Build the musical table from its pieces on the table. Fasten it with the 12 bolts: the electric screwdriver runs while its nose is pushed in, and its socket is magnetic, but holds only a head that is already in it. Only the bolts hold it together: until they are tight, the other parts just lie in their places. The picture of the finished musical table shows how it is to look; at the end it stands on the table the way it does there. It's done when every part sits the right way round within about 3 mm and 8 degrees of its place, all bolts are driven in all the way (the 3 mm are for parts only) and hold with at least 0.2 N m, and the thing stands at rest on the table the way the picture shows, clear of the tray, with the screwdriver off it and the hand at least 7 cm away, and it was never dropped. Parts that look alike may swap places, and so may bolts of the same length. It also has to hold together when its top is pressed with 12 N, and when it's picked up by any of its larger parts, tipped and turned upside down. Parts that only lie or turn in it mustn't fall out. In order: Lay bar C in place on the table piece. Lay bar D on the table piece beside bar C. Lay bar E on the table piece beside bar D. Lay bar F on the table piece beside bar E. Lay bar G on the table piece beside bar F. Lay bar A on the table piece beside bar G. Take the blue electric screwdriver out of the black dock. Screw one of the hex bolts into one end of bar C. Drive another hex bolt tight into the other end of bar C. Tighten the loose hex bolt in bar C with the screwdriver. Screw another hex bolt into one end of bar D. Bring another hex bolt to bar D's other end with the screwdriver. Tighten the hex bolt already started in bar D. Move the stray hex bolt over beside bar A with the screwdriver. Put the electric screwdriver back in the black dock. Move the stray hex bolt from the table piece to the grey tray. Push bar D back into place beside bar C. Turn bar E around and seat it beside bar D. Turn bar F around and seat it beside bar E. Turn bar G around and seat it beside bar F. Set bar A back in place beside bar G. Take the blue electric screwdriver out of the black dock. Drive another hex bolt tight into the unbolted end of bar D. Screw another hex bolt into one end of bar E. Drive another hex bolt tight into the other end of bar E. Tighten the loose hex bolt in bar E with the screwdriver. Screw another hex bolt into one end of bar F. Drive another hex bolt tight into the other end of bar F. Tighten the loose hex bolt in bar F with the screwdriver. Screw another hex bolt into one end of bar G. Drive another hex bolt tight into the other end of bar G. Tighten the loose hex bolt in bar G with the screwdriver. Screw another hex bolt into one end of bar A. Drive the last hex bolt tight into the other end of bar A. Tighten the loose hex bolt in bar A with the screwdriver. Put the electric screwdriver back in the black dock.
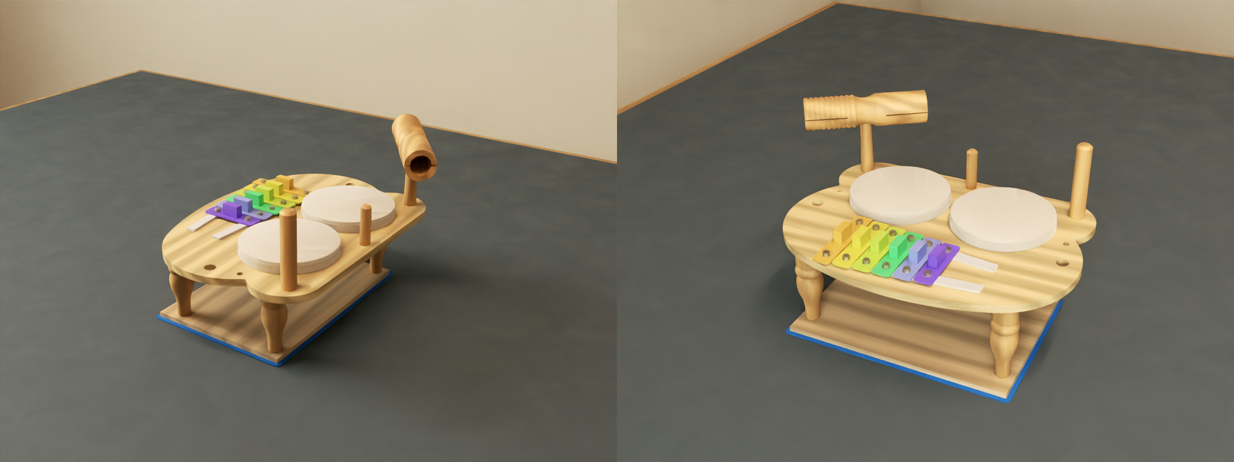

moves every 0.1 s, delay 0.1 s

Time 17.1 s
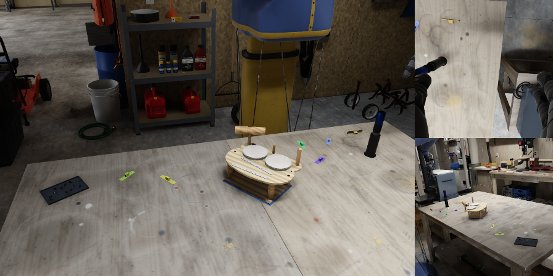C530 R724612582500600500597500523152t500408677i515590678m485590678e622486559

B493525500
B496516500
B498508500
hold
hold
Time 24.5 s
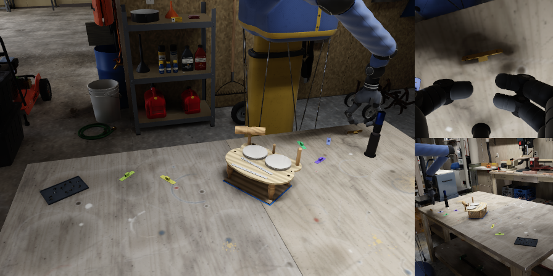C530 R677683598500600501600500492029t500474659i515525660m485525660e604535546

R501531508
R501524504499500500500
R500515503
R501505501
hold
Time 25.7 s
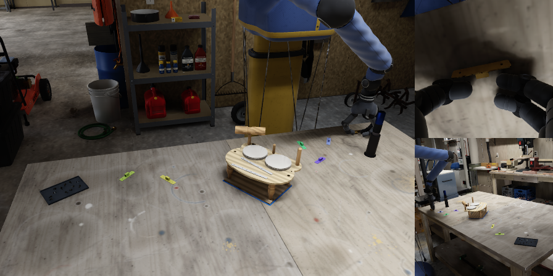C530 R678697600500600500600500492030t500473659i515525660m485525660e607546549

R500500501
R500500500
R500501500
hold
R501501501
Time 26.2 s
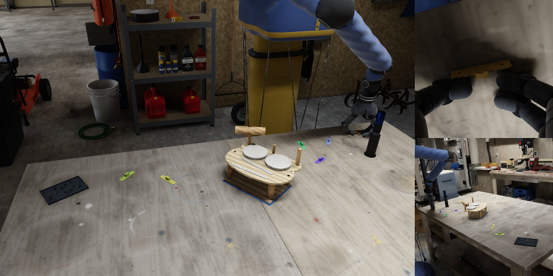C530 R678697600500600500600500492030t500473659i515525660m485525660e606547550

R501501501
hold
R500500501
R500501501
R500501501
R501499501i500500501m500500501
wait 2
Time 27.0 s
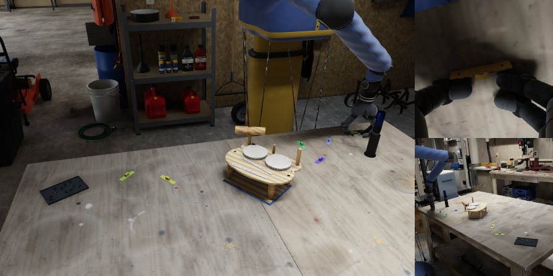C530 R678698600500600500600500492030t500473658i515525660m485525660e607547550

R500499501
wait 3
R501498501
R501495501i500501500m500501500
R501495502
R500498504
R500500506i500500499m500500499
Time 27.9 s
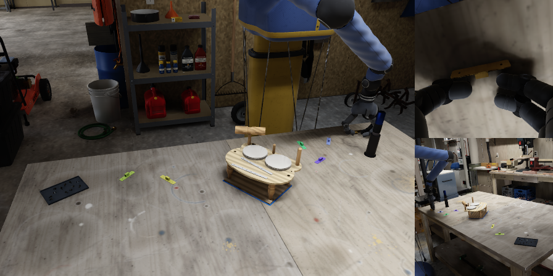C530 R678697600500600500600500492031t500473659i515526660m485526660e606547550

R500499506i500499500m500499500
R500499506
R499499506
R499499505
R499499505
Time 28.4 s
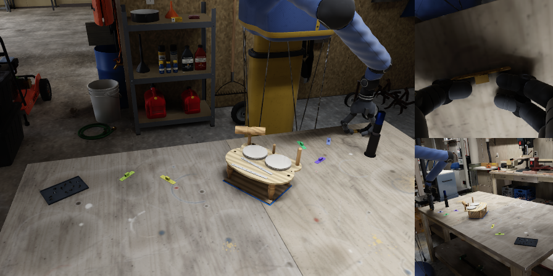C530 R677697603500600500600500492030t500473659i515525660m485525660e607548550

R499499505
R499498505
R500492504
R501484501
R501484499e501487498
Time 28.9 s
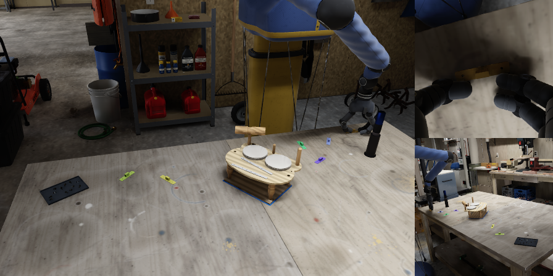C530 R677695605500600500600500492030t500473659i515525660m485525660e607547550

hold
hold
R501500501
R501499501
hold
Rt500502500i500497500m500497500
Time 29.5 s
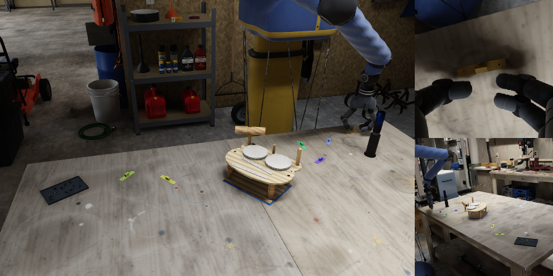C530 R677692604500600500600500492030t500473659i515525660m485525660e607544549

R500492501t500503499i500498499m500498499
R501484502t500508497i500494497m500494497
R500477503500502500500t500512494i500490495m500490495
R498474504500506500500t500511495
R497477503t500496503i500503503m500503503e496486496
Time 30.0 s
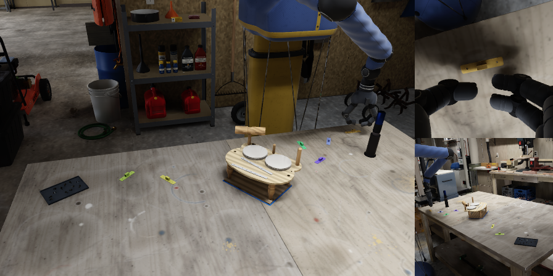C530 R677684605500600500599500490012t500483655i515517657m485517657e606540548

R498484503500503501500i500506504m500506504
R500492503
hold
hold
R500499500
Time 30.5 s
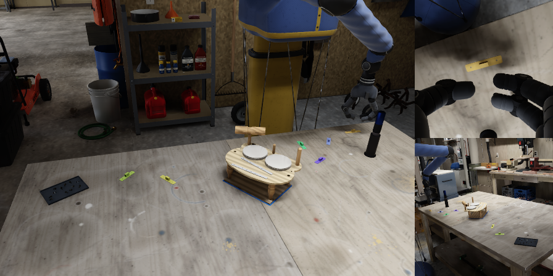C530 R676679606500600500599500486023t500477659i515521660m485521660e606536547

hold
hold
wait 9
R501501502
R501507503
R501514503
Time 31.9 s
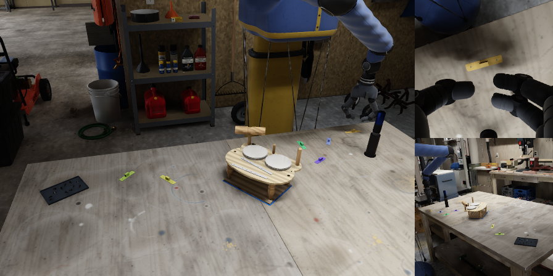C530 R676679606500600500599500486023t500476659i515521660m485521660e606537547

R501519504
R501522505500501499500e502517504
R502524505
R501522505
R500516503
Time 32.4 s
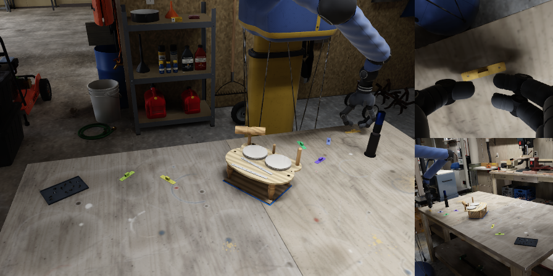C530 R676690607500600500599500485023t500476659i515522660m485522660e607544549

R500510501
R500506500
R500504501
hold
hold
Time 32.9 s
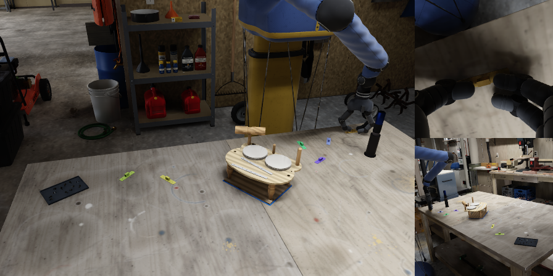C530 R676696608500600500599500485023t500476659i515522660m485522660e607549550

R501499501
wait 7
R500500501
R499501501t500503500i500498500m500498500
Rt500507500i500495500m500495500
Rt500506500
Rt500504500i500495500m500495500
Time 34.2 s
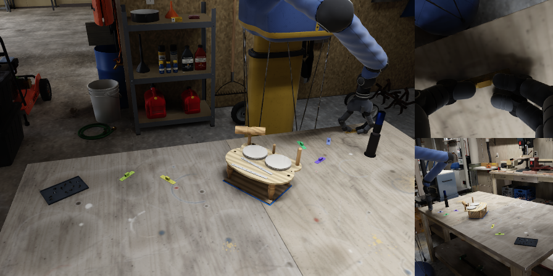C530 R676697608500600500599500485018t500479659i515520660m485520660e607550550

Rt500503500i500495500m500495500
Rt500498500i500500499m500495500
Ri500501500m500495500
Rm500495500
Rm500495500
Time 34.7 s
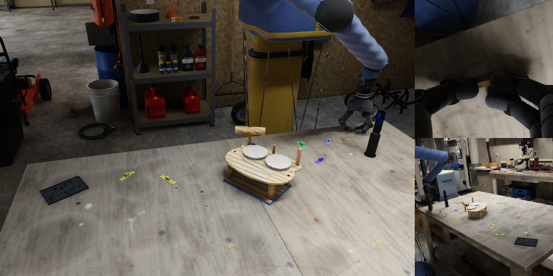C530 R676697608500600500599500485011t500481659i515517660m485512660e607550550

Rt500502500i500499500m500500499
Rt500504499i500497499m500499499
Rt500504498
Ri500497499
Rt500503499
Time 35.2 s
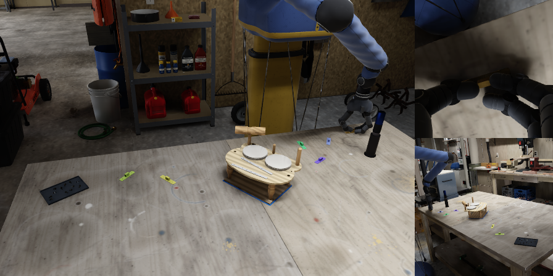C530 R676697608500600500599500485008t500483659i515517660m485509659e607550550

Ri500497499m500499500
hold
Ri500496499
hold
hold
Ri500496498
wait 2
R500499500
R500491501
R500479501e500484497
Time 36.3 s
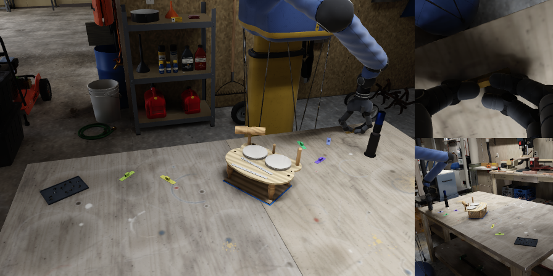C530 R676697608500600500599500485007t500483659i515516661m485508659e606550550

R501469501
R502462501500499500500
R502457500500498501500e499468494
R501452499500498501500
R501451500500497501500e498462495
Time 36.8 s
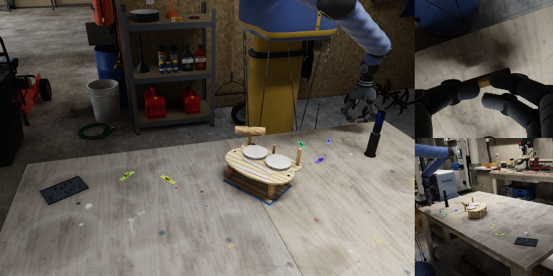C530 R676680608501600500599499486007t500483659i515516661m485508659e606537548

R501453501500497501500
R497453500500497501500
R493451496500497500500e486460495
R483456490500497500500
R474464484500497501500
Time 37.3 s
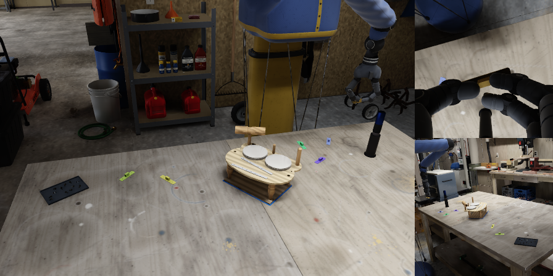C530 R674653606501600500600499492007t500483659i515516660m485508659e602516545

R467475479501496501500
R462483475501496501500e451481489
R459492474500496501500
R458497475500496501500
R459499475500496501500e447494494
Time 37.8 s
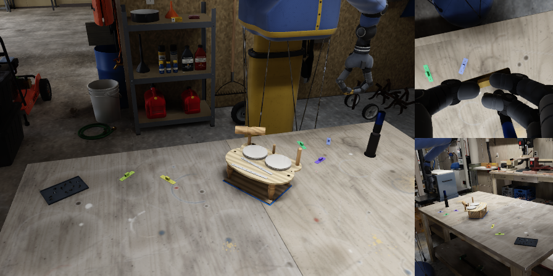C530 R656641594501600500600499499007t500483659i515516660m485508659e579503540

R461497474500496500500
R462497473500496500500e448492499
R461498472500496501500
R461499473499496501500
R461500475499496501500e448496505
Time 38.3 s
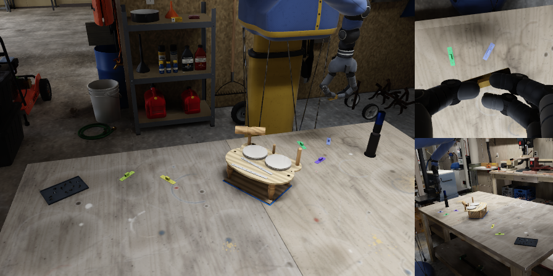C530 R633640579501600500600499507007t500483659i515516660m485508659e550499538

R461499475500495501500
R460499475500495501500e448495509
R460498473500496500500
R460499473500496500500e450496512
R460500474499496501500
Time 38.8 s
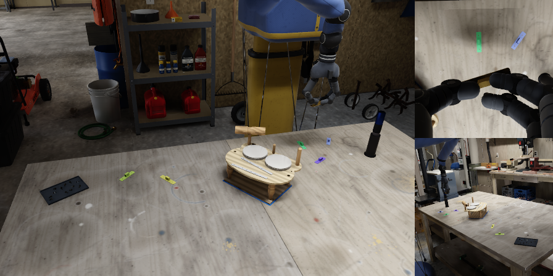C530 R608641563501600500599499516007t500483659i515516660m485508659e517496544

R460501473499496501500e451506516
R460501473500496501500e444519519
R460499473500495500500e442527521
R460498473499496500500
R460500475499496501500
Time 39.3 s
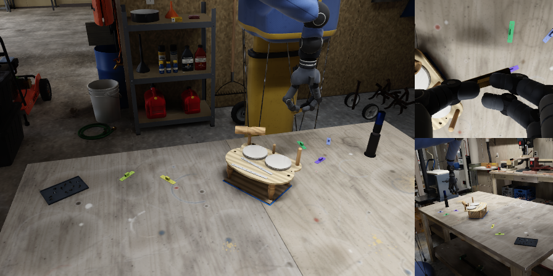C530 R588641548501600500597499524007t500483659i515516660m485508659e493503552

R461499475499496501500
R461498475499496501500
R461498474500496501500
R462499474500496500500e470513520
R462499473499496500500
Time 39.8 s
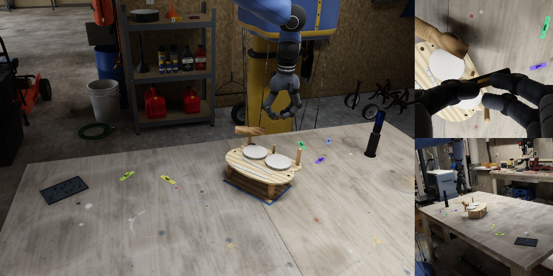C530 R566641534500600500595500532007t500483659i515516660m485508659e475504563

R461499475499497501500
R461499475499497501500
R461502476499497501500
R464508478499497501500
R466516478500497500500
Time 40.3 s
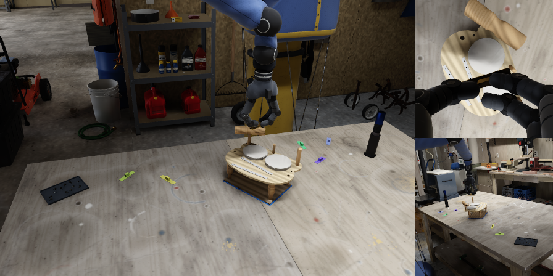C530 R543642519500600500593500538007t500483659i515516660m485508659e462508573

R473528482500498500500e498512500
R482537487499498501500
R492539492498498501500e505525495
R498536497e502531498
R500526500499499500500
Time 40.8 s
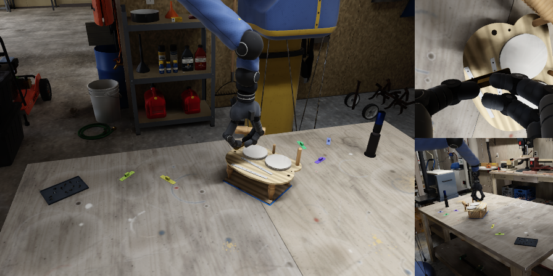C530 R530659510500600501591500542007t500483659i515516660m485508659e462516572

R500517500
R501509500
R502503501
hold
hold
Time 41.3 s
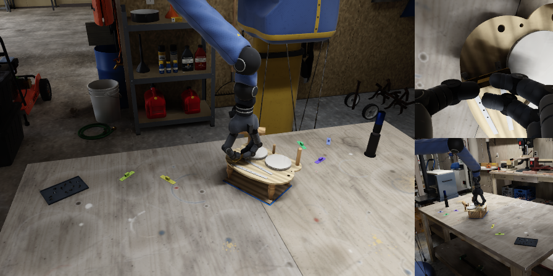C530 R530668509500600500590500543007t500483659i515516660m485508659e463523571

hold
hold
hold
hold
hold
hold
Rt500502499
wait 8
R500499501
R499501501500499500500
R498503502
R498504502
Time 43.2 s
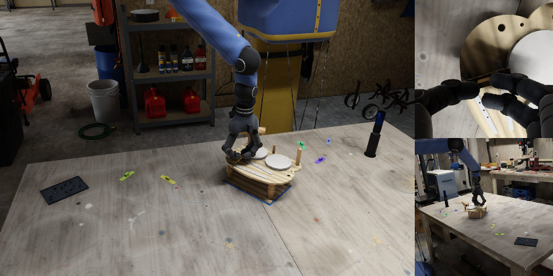C530 R530669509500600500590500544007t500483659i515516660m485508659e463523571

R498503502
R498503502
R498503502500499500500
R499503501
R500502501
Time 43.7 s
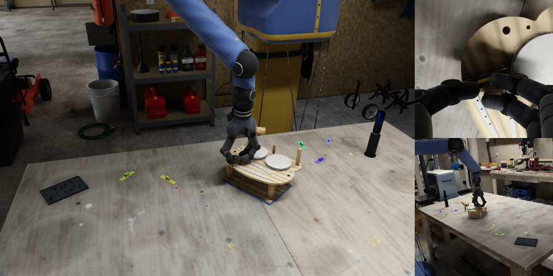C530 R528672509500600500590500544007t500483659i515516660m485508659e463524572

hold
R500499501
R500499501
R500500501
hold
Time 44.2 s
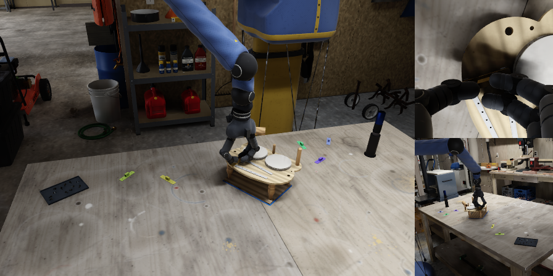C530 R528673509500600500590500545007t500483659i515516660m485508659e463525572

R501499501
hold
hold
R501498501
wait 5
Ri500496497
hold
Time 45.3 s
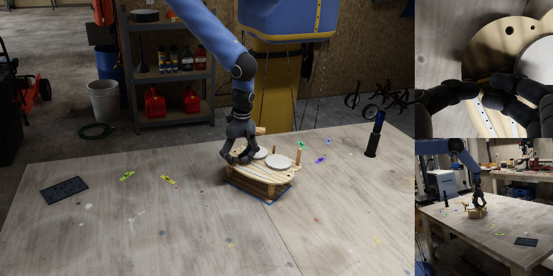C530 R528674509500600500590500545007t500483659i515516660m485508659e463525571

hold
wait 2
Ri500496498
R502498501
R502498502
R502498502
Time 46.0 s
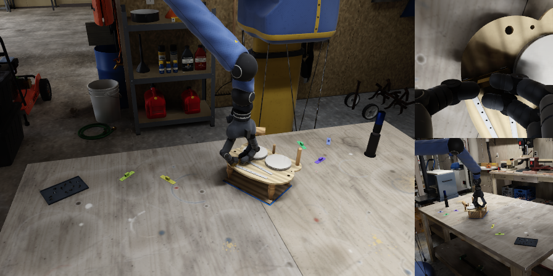C530 R528674509500600500590500545007t500483659i515516660m485508659e463525571

hold
R502498502
Rt500501500i500498499
Rt500499500i500501500
Rt500498500i500502500m500502500
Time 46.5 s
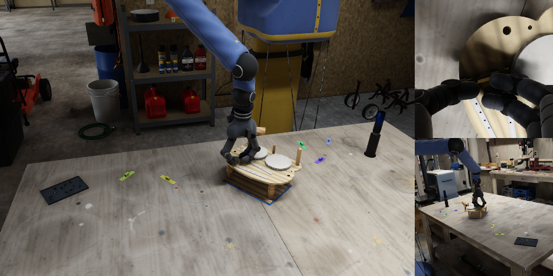C530 R529674510500600500590500545007t500483659i515516660m485508659e463525571

Rt500497500i500503500m500504500
Rt500494500i500506500m500510500
Rt500496500i500503500m500511501
Ri500501500
hold
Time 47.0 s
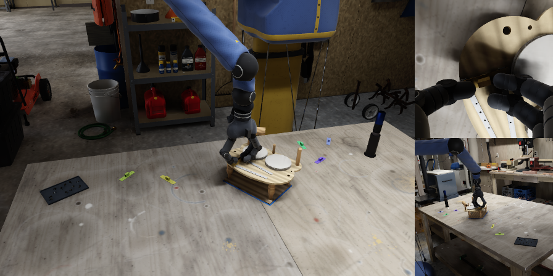C530 R529674510500600500590500545020t500477659i515521660m485519660e463525571

hold
Rt500501500m500501500
R500497501
R500495501
R501491501
R501489501
R502487499500499500500
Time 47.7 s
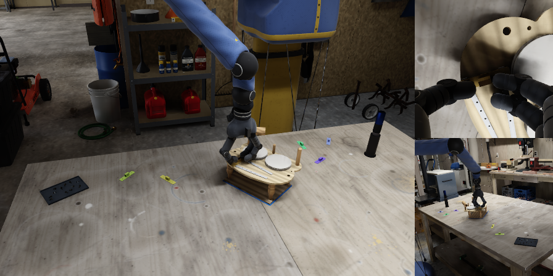C530 R529671509500600500590500545020t500478659i515521660m485521660e462524572

R503485497
R503487497
hold
hold
hold
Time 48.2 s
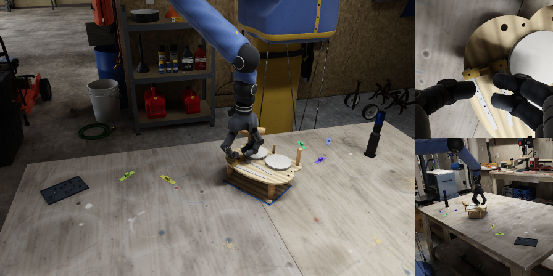C530 R529667508500600500589500545020t500478659i515521660m485521660e462522572

R501498501
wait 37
R500497501
R499488501500501500500e499494501
R495480502500502500500t500499500i500501500m500501500
R481481502500508500500
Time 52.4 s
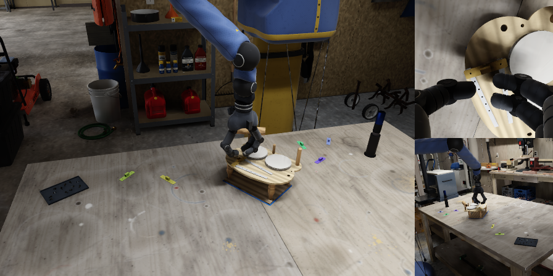C530 R529663508500600500590500544020t500478659i515521660m485521660e462521572

R465489503500515500500m500501500
R456496501500521500500t500499500m500501500
R454502500500525500500e481505520
R456505501500527501500
R459506503500528501500
